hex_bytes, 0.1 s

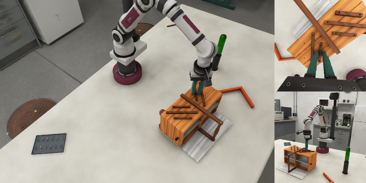R 218 756 593, -1 100 -1, -100 -1 4, 16. Camera 921, -5 78 63, 100 6 0

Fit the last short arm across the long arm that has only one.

8008017D7800800800CD8
